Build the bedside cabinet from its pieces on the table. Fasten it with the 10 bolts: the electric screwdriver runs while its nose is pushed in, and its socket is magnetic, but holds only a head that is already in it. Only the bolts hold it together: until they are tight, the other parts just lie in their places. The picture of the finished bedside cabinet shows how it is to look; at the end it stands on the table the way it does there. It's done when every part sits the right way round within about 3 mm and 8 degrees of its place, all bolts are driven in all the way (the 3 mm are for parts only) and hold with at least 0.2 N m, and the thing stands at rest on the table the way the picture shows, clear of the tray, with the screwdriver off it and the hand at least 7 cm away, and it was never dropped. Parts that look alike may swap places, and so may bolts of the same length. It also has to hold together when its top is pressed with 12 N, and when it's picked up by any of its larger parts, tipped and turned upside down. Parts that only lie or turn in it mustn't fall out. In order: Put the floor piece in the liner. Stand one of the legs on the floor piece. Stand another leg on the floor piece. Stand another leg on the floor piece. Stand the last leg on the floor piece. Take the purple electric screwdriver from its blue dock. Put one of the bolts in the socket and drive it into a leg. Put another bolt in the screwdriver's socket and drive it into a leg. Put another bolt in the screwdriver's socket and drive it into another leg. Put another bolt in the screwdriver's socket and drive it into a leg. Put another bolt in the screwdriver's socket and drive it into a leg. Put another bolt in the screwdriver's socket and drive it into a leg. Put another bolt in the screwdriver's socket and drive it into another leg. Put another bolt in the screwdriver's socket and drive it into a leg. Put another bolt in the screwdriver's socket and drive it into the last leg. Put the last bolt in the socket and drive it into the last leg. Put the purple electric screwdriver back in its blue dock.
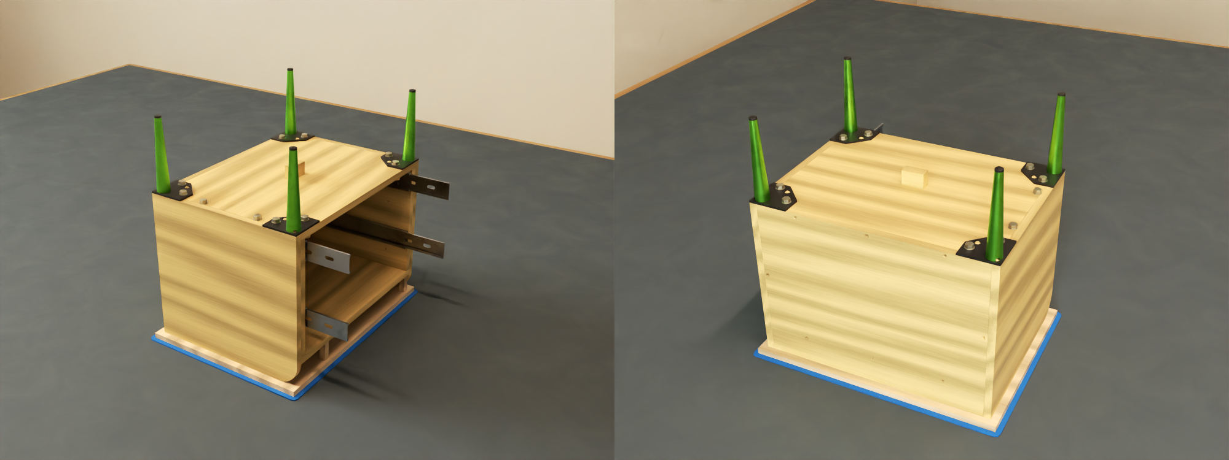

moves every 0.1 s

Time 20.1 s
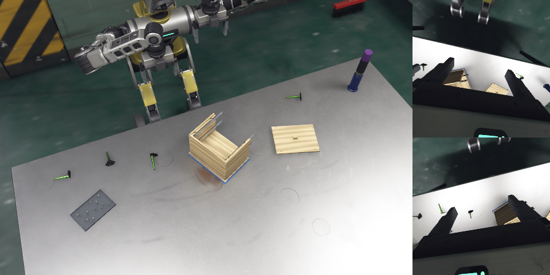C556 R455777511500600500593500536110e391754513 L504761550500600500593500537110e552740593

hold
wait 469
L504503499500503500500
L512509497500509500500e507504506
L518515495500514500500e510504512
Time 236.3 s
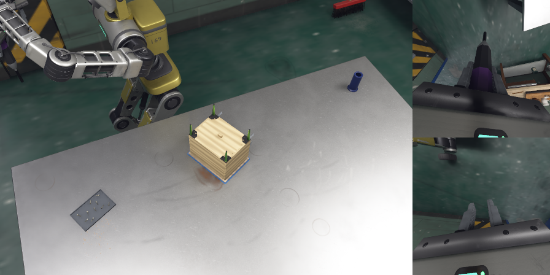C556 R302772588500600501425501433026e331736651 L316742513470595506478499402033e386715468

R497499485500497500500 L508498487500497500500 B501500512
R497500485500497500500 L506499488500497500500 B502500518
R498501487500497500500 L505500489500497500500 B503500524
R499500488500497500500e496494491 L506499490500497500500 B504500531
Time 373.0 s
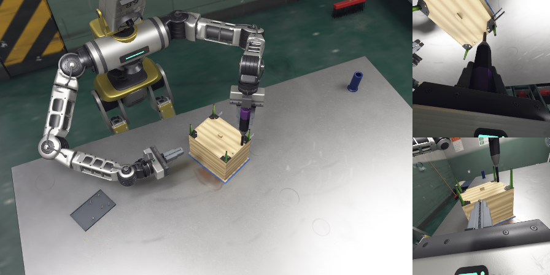C556 R477799442585509552552500415002e363788438 L533769451497595469599499487033e543747533

hold
hold
hold
hold
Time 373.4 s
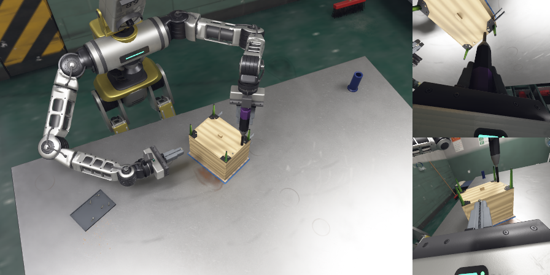C556 R477799442585509552552500415002e363788438 L533769451497595469599499487033e543747533

hold
hold
hold
hold
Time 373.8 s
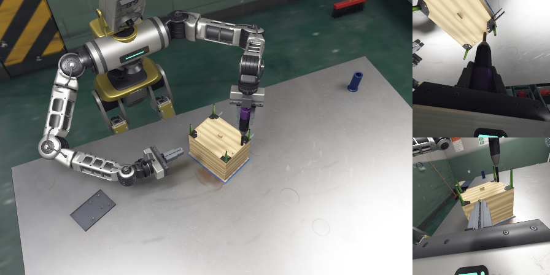C556 R477799442585509552552500415002e363788438 L533769451497595469599499487033e543747533

hold
hold
hold
hold
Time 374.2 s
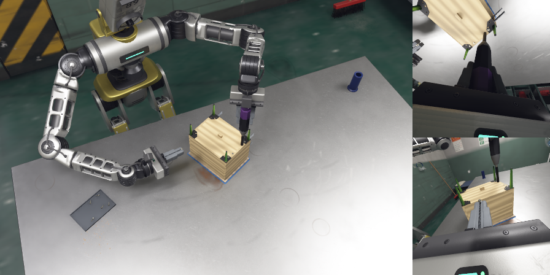C556 R477799442585509552552500415002e363788438 L533769451497595469599499487033e543747533

hold
hold
hold
hold
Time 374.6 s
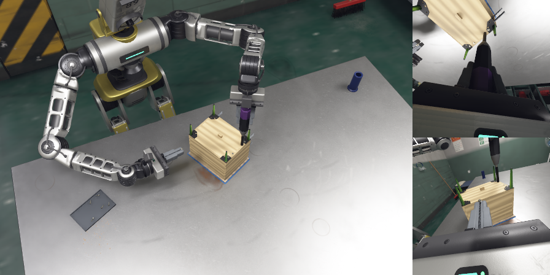C556 R477799442585509552552500415002e363788438 L533769451497595469599499487033e543747533

hold
hold
hold
hold
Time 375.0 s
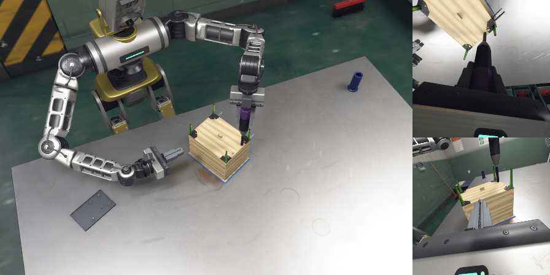C556 R477799442585509552552500415002e363788438 L533769451497595469599499487033e543747533

hold
hold
L501502500
L501498500
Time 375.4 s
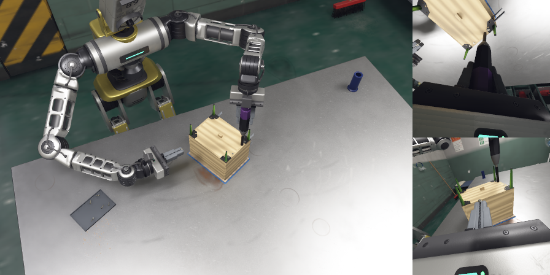C556 R478799442585509552552500415002e363788438 L533769451496595469599500487033e543747533

L500494500
L500491500
L498480500
L495468500
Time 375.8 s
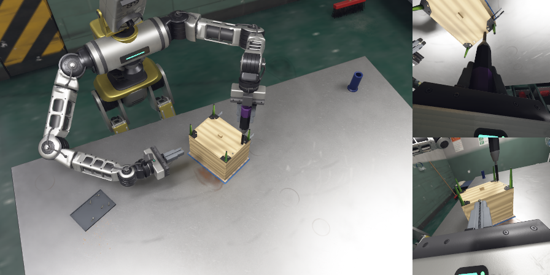C556 R478799442585509552552500415002e363788438 L533765451496595470599500487033e543745532

L480471496
L462483491
L450491487e489490479
L448493487
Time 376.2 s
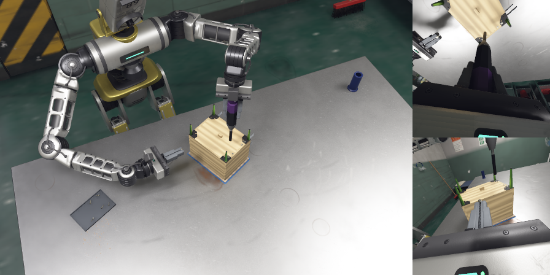C556 R478799442585509552552500415002e363788438 L518756447497595469599499487033e539740524

L448493488
L448494488
L448493488
L449493488
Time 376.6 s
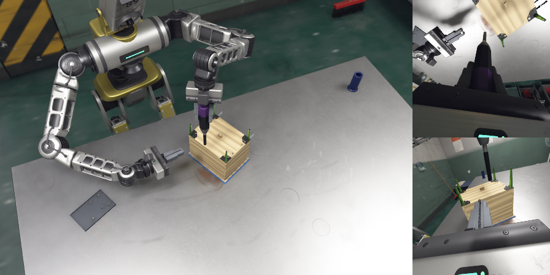C556 R478799442585509552552500415002e363787438 L495754442497595469599499488033e530736512

L454494488e476488478
L462494490
L475495495
L487497498
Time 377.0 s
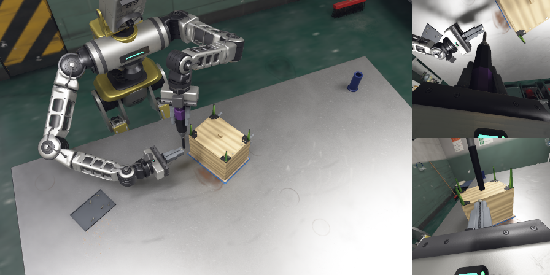C556 R478799442585509552552500415002e363788438 L478752438497595469599499488033e521732504

hold
L499499500
hold
hold
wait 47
